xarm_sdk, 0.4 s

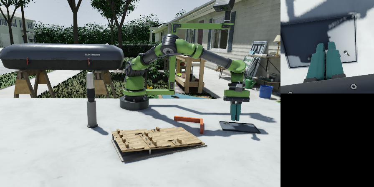R 305 444 42, 21 -3 -98, -17 -99 -1, 6. Camera 1157 4 359, -97 2 -24, 2 100 1
arm.set_servo_cartesian([305.4, 444.0, 42.2, -179.7, -12.0, -9.7])
arm.set_gripper_position(59)

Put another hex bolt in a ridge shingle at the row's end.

arm.set_servo_cartesian([308.5, 435.9, 42.5, -179.8, -11.9, -38.6])
arm.set_gripper_position(64)
